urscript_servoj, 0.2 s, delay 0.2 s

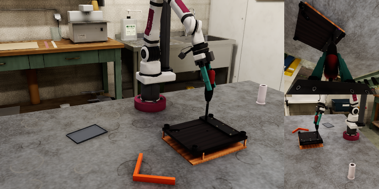R joints -9 6 121 6 39 -45, 373 98 214, 31 20 -93, -54 84 0, 34. Camera 1182 -538 537, -87 36 -34, 38 92 0
servoj([-0.1626, 0.1023, 2.1191, 0.0978, 0.6796, -0.7896])
rq_move(146)

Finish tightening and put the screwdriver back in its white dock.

servoj([-0.1647, 0.1075, 2.1264, 0.1001, 0.6655, -0.7847])
rq_move(255)
